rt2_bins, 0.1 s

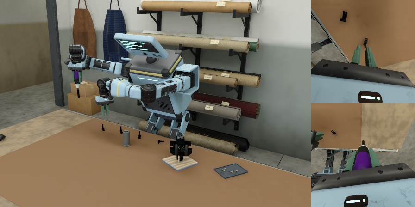R 441 -399 311, 2 1 -100, 26 -97 0, 34. L 448 -149 120, 0 0 -100, 82 -58 0, 15. Base. Camera 1860 1149 822, -80 -51 -31, -54 84 2

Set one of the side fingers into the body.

0 128 128 128 128 128 128 254 128 128 128 128 128 128 197 128 122 128
